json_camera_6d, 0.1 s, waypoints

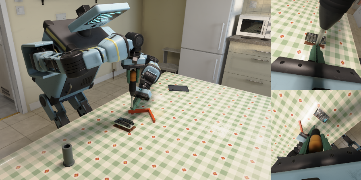R -14 -50 1128, -3 91 42, -95 10 -29, 34. L -12 97 1206, -45 81 -38, -84 -24 48, 2. Base. Camera 1429, 3 -91 -41
{"right": {"position": [-0.014, -0.050, 1.128], "rotation": [0.305, 0.407, -0.861, -0.952, 0.099, -0.290], "gripper": 0.034}, "left": {"position": [-0.012, 0.097, 1.206], "rotation": [-0.296, -0.541, -0.787, -0.842, -0.240, 0.483], "gripper": 0.002}, "base": [0.000, 0.000, 0.000]}

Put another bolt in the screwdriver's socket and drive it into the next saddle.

{"right": {"position": [-0.014, -0.053, 1.126], "rotation": [0.314, 0.410, -0.856, -0.949, 0.108, -0.296], "gripper": 0.000}, "left": {"position": [-0.013, 0.096, 1.206], "rotation": [-0.294, -0.538, -0.790, -0.843, -0.243, 0.480], "gripper": 0.000}, "base": [0.000, 0.000, 0.000]}
